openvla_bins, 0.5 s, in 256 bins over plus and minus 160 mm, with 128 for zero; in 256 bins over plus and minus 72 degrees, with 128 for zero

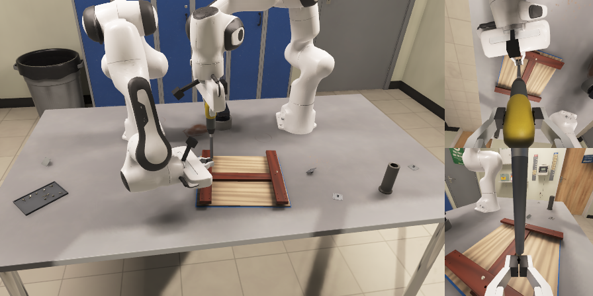R -45 48 1159, 88 -19 44, 47 49 -73, 2. L -38 -121 1051, 2 83 56, -32 -52 79, 34. Camera 1576, 2 -84 -55

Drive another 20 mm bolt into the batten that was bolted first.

128 128 128 128 128 128 0 128 135 134 128 128 128 0
